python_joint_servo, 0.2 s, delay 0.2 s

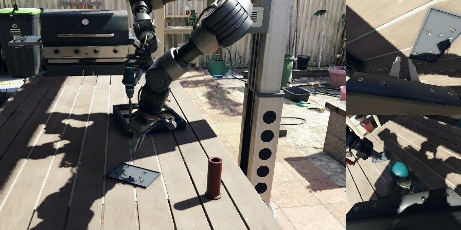R joints 78 3 -116 98 -14 -36 -80, 490 154 218, 38 66 -64, 87 -50 1, 36. L joints 57 64 -100 94 -28 -12 79, 470 426 67, 31 -21 -93, 52 85 -2, 17. Torso joints 864. Base. Camera 453 1438 543, -10 -93 -34, -99 10 2
right.servo_j([1.368, 0.059, -2.018, 1.718, -0.245, -0.627, -1.395])
right.gripper.move(0.036)
left.servo_j([1.001, 1.115, -1.751, 1.638, -0.493, -0.209, 1.374])
left.gripper.move(0.017)
torso.move(0.864)
base.move(0.000, 0.000, 0.000)

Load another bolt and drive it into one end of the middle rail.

right.servo_j([1.370, 0.061, -2.016, 1.722, -0.246, -0.630, -1.393])
right.gripper.move(0.000)
left.servo_j([1.020, 1.055, -1.655, 1.476, -0.856, -0.186, 2.079])
left.gripper.move(0.014)
